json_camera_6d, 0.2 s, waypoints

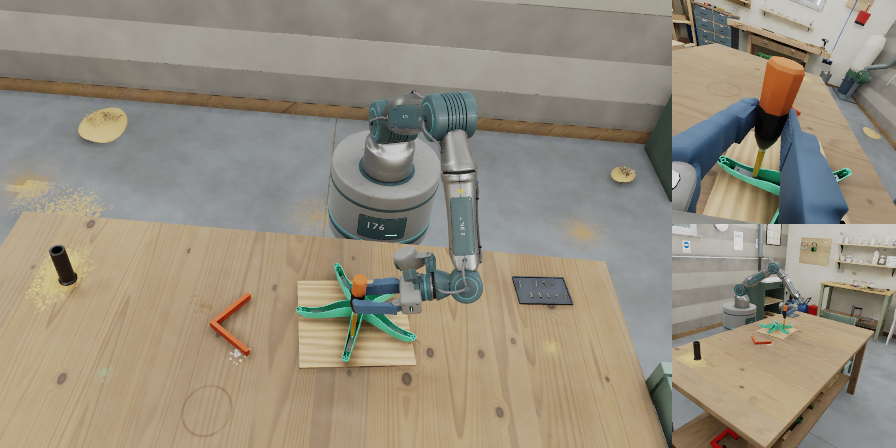R 49 158 1416, -98 9 18, 6 -70 72, 31. Base. Camera 1283, 6 -71 -70
{"arm": {"position": [0.049, 0.158, 1.416], "rotation": [-0.190, -0.713, -0.675, 0.064, -0.695, 0.716], "gripper": 0.031}, "base": [0.000, 0.000, 0.000]}

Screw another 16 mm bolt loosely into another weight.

{"arm": {"position": [0.049, 0.158, 1.417], "rotation": [-0.190, -0.714, -0.674, 0.064, -0.694, 0.717], "gripper": 0.022}, "base": [0.000, 0.001, 0.000]}
